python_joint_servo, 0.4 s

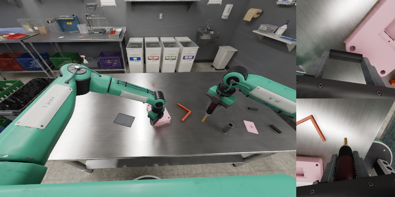R joints 67 71 -64 120 -93 97 107, 477 -369 268, -1 1 -100, -87 -50 0, 30. L joints 92 5 -116 92 91 -65 -49, 511 -68 109, -1 1 -100, 70 -71 -1, 66. Torso joints 678. Base. Camera 136 -5 710, 70 -2 -72, -3 -100 0
right.servo_j([1.175, 1.242, -1.110, 2.096, -1.632, 1.701, 1.868])
right.gripper.move(0.030)
left.servo_j([1.599, 0.080, -2.023, 1.604, 1.591, -1.127, -0.855])
left.gripper.move(0.066)
torso.move(0.678)
base.move(0.000, 0.000, 0.000)

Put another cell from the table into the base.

right.servo_j([1.164, 1.243, -1.116, 2.097, -1.644, 1.688, 1.867])
right.gripper.move(0.010)
left.servo_j([1.573, 0.058, -2.000, 1.405, 1.645, -1.146, -0.551])
left.gripper.move(0.055)
torso.move(0.685)
